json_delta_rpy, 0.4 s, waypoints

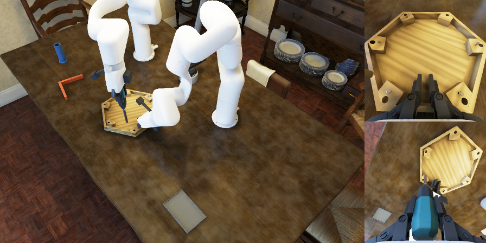R 456 86 243, 0 0 -100, -80 -59 0, 33. L 380 99 36, 6 -74 -67, -100 -8 0, 13. Camera 828 887 1084, -42 -48 -77, -75 66 0

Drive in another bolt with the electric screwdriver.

{"right": {"position": {"x": -16.2, "y": 21.0, "z": -17.5}, "rotation": {"roll": 0.1, "pitch": -0.1, "yaw": -0.1}, "grip": 0.23}, "left": {"position": {"x": -0.8, "y": 0.6, "z": -5.9}, "rotation": {"roll": 0.5, "pitch": 0.0, "yaw": 0.1}, "grip": 0.14}}
